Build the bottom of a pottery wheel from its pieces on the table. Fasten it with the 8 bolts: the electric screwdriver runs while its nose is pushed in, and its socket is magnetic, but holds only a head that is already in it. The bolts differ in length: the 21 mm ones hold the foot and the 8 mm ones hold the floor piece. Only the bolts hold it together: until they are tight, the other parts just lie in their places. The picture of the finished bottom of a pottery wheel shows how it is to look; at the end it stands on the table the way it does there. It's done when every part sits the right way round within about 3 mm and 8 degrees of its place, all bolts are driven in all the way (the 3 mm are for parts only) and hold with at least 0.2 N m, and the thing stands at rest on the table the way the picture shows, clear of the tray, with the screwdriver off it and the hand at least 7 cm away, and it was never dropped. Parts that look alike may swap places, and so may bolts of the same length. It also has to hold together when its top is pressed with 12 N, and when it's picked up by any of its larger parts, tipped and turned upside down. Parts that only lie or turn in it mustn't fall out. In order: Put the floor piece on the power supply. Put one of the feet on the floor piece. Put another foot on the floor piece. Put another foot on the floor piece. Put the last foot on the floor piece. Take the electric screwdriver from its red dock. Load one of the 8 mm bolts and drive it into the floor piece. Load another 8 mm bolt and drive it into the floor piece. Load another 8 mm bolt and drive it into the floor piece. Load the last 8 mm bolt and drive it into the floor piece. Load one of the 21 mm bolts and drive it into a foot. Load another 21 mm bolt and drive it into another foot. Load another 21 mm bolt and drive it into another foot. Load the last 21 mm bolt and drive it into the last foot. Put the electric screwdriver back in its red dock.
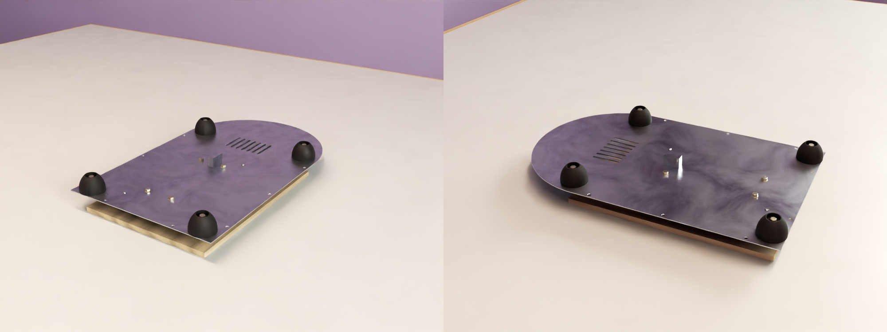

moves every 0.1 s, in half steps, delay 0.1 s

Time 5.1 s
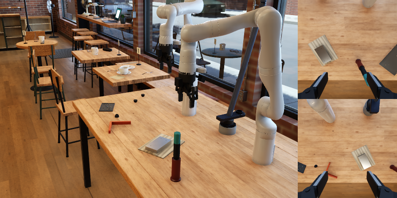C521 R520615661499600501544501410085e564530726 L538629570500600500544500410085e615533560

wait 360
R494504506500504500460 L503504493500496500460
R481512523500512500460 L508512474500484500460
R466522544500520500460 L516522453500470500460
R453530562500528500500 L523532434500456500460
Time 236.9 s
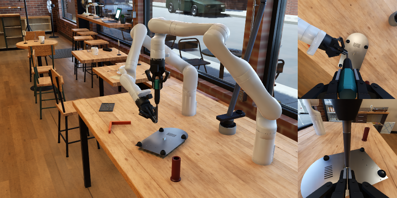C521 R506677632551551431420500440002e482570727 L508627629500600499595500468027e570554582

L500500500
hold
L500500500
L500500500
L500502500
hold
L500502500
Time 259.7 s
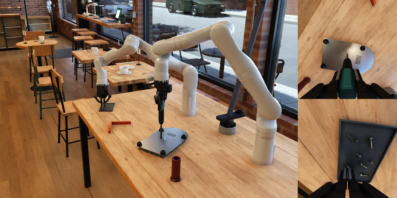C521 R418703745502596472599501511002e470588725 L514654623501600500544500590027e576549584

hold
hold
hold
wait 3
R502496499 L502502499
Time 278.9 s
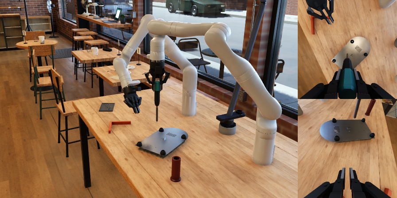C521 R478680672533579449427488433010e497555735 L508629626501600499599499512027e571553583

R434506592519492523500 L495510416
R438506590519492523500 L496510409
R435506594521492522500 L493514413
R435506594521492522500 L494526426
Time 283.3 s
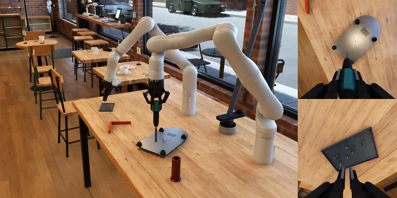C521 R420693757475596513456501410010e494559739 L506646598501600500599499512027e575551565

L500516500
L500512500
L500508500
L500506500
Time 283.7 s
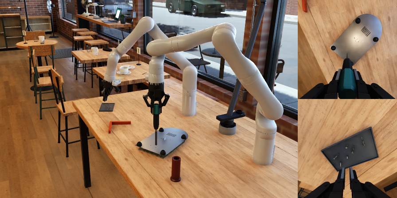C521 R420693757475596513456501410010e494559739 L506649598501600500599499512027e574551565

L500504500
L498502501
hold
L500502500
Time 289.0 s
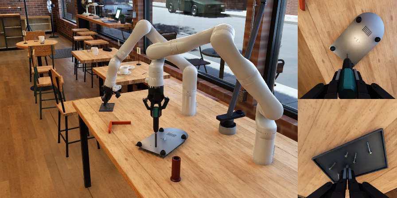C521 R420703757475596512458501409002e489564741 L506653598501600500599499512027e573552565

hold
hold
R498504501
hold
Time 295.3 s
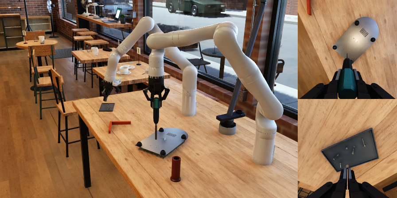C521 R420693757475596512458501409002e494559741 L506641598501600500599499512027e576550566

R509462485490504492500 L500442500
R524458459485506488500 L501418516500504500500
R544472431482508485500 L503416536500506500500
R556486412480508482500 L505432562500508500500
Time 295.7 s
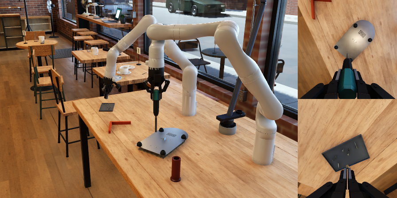C521 R424687751482598506455497411002e497556742 L506629600501600500600499510027e577549567

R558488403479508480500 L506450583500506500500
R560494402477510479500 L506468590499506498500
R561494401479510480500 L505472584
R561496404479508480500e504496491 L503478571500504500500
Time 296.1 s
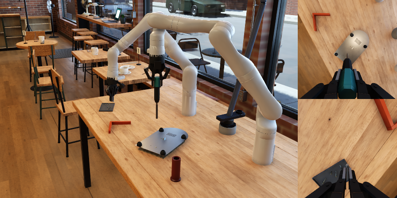C521 R436684731494599491448490415005e500553741 L507619617501600500600499505027e574551577

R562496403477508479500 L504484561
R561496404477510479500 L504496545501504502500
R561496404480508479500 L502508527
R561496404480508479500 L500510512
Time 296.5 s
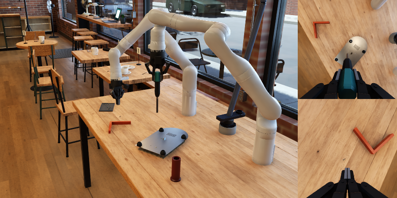C521 R449683710508597477440486421000e501552739 L508617628500600500600500502027e571553586

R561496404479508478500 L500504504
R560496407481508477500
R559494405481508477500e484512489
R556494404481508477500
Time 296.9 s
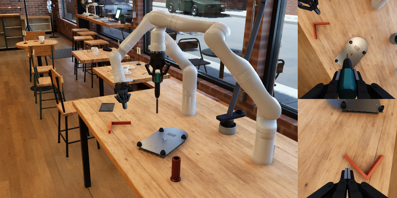C521 R462682690521591463434485427000e499554738 L508618629500600500600500502027e571553586

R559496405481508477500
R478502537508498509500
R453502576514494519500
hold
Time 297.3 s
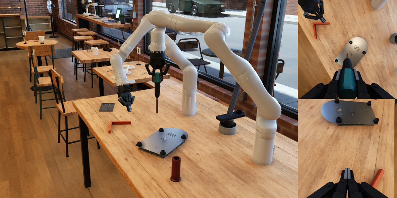C521 R464682686522590461432486428000e497555735 L508618629500600500600500502027e571553586

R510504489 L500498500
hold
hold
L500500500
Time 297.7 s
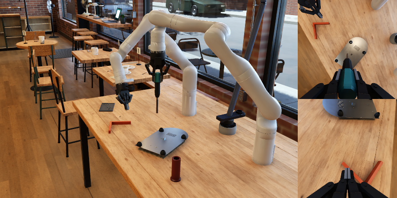C521 R463681687522589461432485428000e499554737 L508618629500600500600500502027e571553586

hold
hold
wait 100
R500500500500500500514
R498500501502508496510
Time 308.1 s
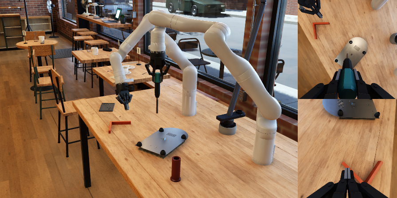C521 R463682687522589461432485428000e499554737 L508618629500600500600500502027e571553586

R498500504506522491500
R495500508509534488500
R495502510512542485500
R493502511513546483500
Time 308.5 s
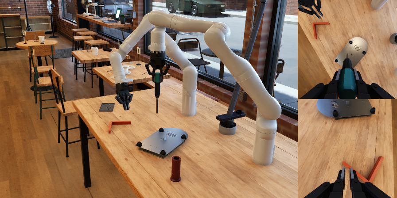C521 R463682687522590461425490435010e499554736 L508618629500600500600500502027e571553586

R494500509513546483500
R493502511511546484500
R495502510511546484500
R494504513511546484500
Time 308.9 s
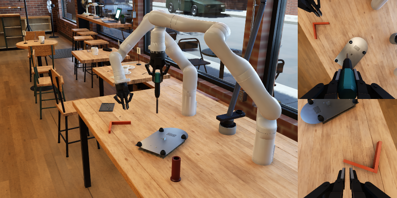C521 R461682690520590462407506464010e500553732 L508618629500600500600500502027e571553586

R494500509511546484500
R493502511511546484500
R492500510510546487500e503496475
R493502511510546487500
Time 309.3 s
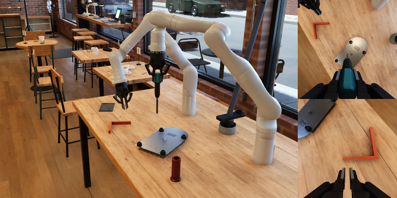C521 R460682692519591463402521503010e500552728 L508618629500600500600500502027e571553586

R494500509509546485500
R495502510509546485500
R494502509509546485500
R493502511509546485500
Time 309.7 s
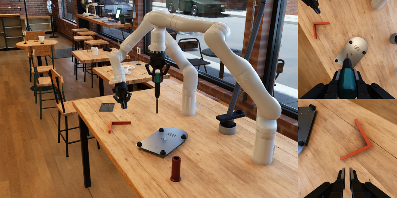C521 R459683695516592464412530537010e501552724 L508618629500600500600500502027e571553586

R494502509509546485500
R495502510509548485500
R495502510509548485500
R493502511508546486500
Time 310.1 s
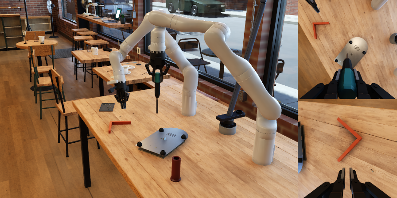C521 R457683697514592465435536567010e501552720 L508618629500600500600500502027e571553586

R493502511508546486500
R495504510508548486500
R495504510508548486500
R495504510508546486500
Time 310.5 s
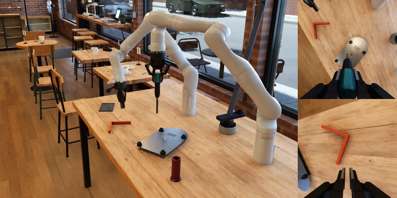C521 R456684699512593465466537587010e501552717 L508618629500600500600500502027e571553586

R494502509508546486500
R494502509507548489500
R494504509507548489500
R495504510506546487500e497506476
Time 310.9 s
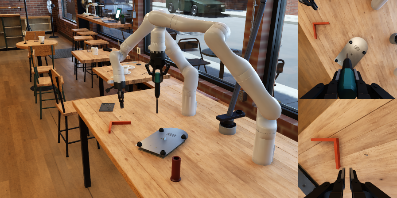C521 R455684702509594466502533594010e501552714 L508618629500600500600500502027e571553586

R493504511506546487500
R495504510506548487500
R494506509506548487500
R494506509506548487500
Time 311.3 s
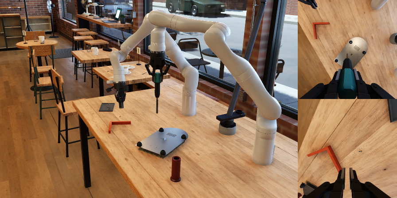C521 R453685704507594468538527588010e500553710 L508618629500600500600500502027e571553586

R494506509504548488500
R495506510504546488500
R496508509504546488500
R497508507504548488500
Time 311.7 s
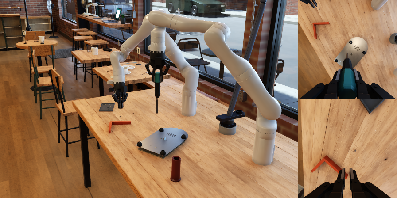C521 R452686706505595469566521572010e499555707 L508618629500600500600500502027e571553586

R495508508504548488500
R495508508504546488500
R496510505503546489500
R499510506503546489500
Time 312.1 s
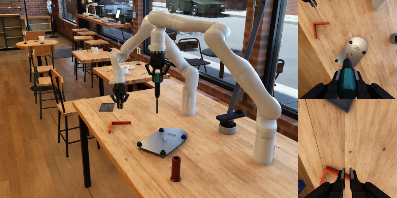C521 R451688707503596471590510542010e498556703 L508618629500600500600500502027e571553586

R499510506504546491500
R498508501502538492500
R500508500500528493500
R498510501500518496500
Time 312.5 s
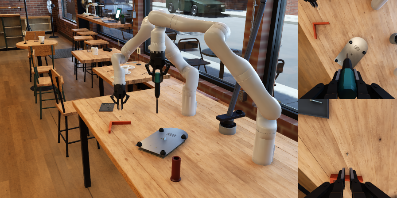C521 R451690708500596472599503510010e497558700 L508618629500600500600500502027e571553586

R500518500501508497500
R498518501
hold
hold
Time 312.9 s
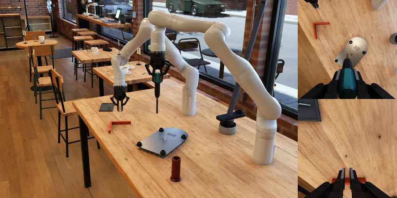C521 R451693708500596472600500502010e495560699 L508618629500600500600500502027e571553586

hold
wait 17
R500506500
R498516501
R499526503
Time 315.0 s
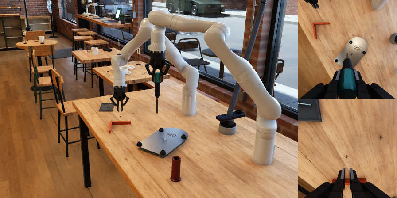C521 R451694708500596472600501502010e495560699 L508618629500600500600500502027e571553586

R498530501e482518494
R499528498
R500524500
R500518500
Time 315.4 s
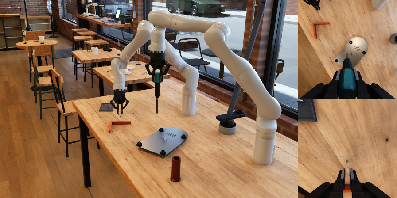C521 R450700708501596472600500502010e491564699 L508618629500600500600500502027e571553586

R500514500
R502510499
hold
R500504500
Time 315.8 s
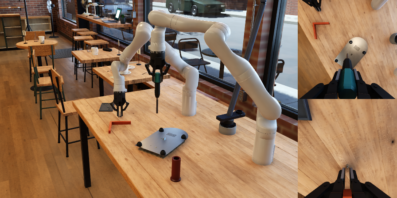C521 R450703708500596472600500502010e490566699 L508618629500600500600500502027e571553586

hold
R500504500
hold
R500504500500500500490
hold
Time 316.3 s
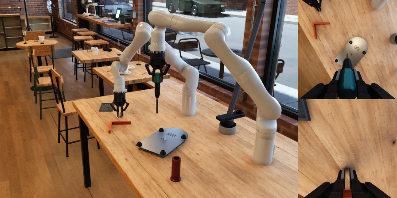C521 R450703708500596472600500502010e489566699 L508618629500600500600500502027e571553586

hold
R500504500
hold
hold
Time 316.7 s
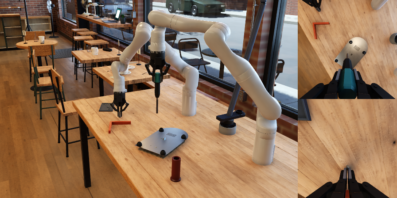C521 R450703708500596472600501502002e489566699 L508618629500600500600500502027e571553586

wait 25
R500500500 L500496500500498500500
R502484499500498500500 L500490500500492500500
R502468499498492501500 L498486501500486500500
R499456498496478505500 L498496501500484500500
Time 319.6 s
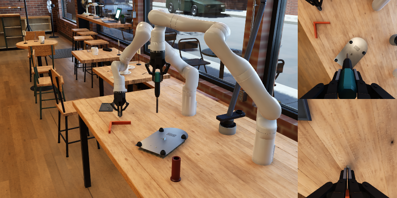C521 R450701708500596472600501503002e490565699 L508617629500600500600500506027e571553586

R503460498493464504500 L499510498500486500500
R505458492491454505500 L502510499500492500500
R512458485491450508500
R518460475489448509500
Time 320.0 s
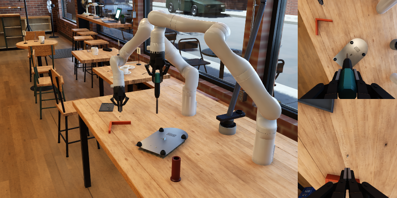C521 R451693707505595468595506531000e493561703 L508618629500600500599500515027e571553586

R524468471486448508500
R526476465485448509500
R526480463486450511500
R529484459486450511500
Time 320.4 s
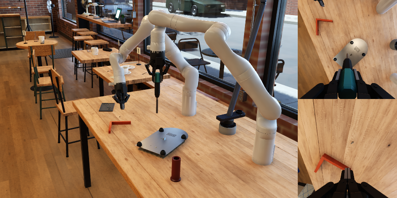C521 R456686700511592462576517563000e497556707 L508618629500600500599500514027e572553586

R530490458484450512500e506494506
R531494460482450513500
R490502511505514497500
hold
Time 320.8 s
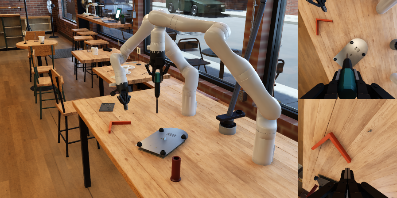C521 R462684693517589457550530581000e499554709 L508618629500600500599500514027e572553586

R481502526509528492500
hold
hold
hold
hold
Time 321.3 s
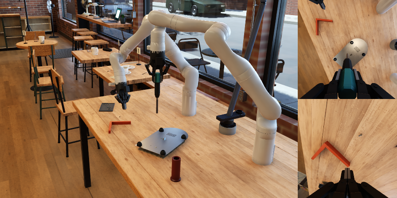C521 R459684696514590460563523574000e498555708 L508618629500600500599500514027e572553586

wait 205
R500500500500500500514
R498504504502508499510
R494508509505518497500
R490512513509530492500
R487514517511538491500
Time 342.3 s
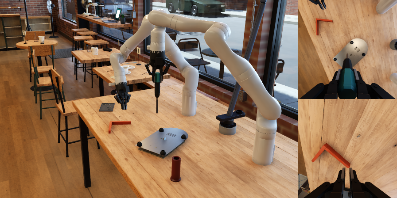C521 R458685697513591460568521570009e498555708 L508618629500600500599500514027e572553586

R485516521513544490500
R485516521511544491500
R482518520512546493500
R482518525512546493500
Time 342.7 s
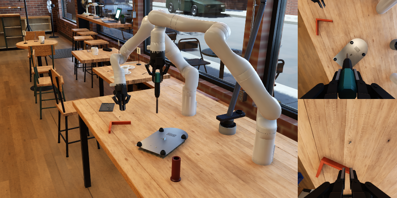C521 R455689701508593465587510547010e497557704 L508618629500600500599500514027e572553586

R484516519510544494500
R485516521510542494500
R488512515507536496500
R491510512505526497500
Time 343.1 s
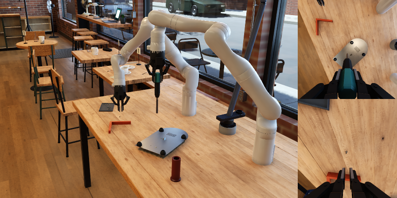C521 R452692706503595470598504520010e496559700 L508618629500600500599500514027e572553586

R495504510503516498500
hold
hold
hold
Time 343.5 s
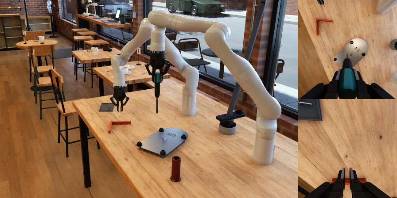C521 R451693708500596473600500503010e495560699 L508618629500600500599500514027e572553586

hold
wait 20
R498506501
R497518502
R497528502
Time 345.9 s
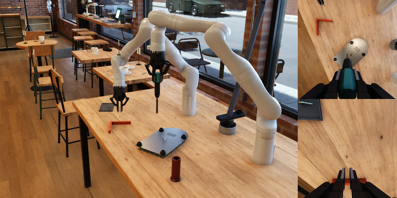C521 R450694708500596473600501504010e495560699 L508618629500600500599500514027e572553586

R498530501
R500528500
R500524500
R500518500
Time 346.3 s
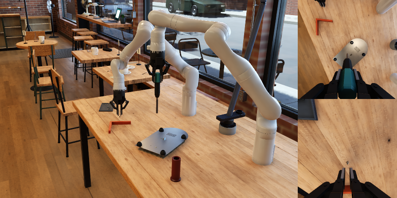C521 R450700708501596473600500504010e492564699 L508618629500600500599500514027e572553586

R500512500
R500510500
R500506500
R500504500
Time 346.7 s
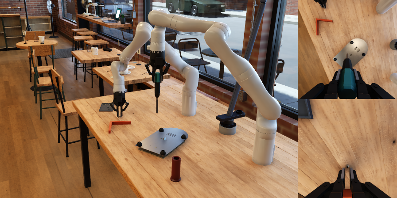C521 R450703708501596472600500504010e490565699 L508618629500600500599500514027e572553586

R500504500
R500504500
hold
R500506500500500500495
R500506500500500500495
R501506502500500500490
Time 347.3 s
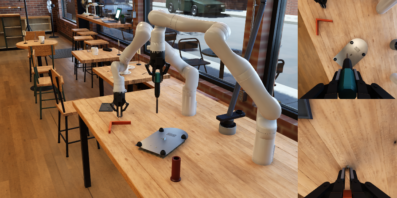C521 R450703708500596472600501504010e490565700 L508618629500600500599500514027e572553586

hold
hold
hold
hold
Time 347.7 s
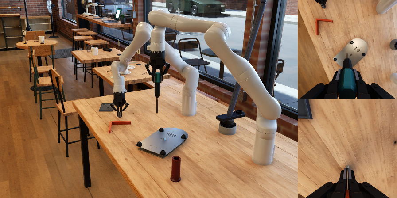C521 R450703708500596472600501504001e490565700 L508618629500600500599500514027e572553586

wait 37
R500504500
R501494502
R501482502
R500468500
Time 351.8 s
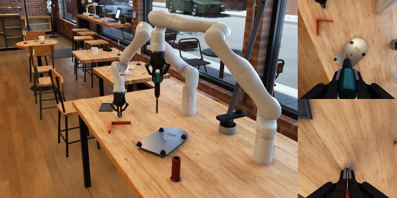C521 R450703708500596473600501504002e490565700 L508618629500600500599500514027e572553586

R499464498
R499466498
R500470500
R500482500
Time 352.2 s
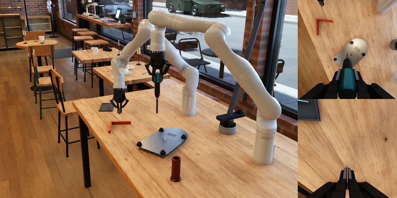C521 R450696708500596473600501503002e494561700 L508618629500600500599500514027e572553586

hold
hold
R500500500
hold
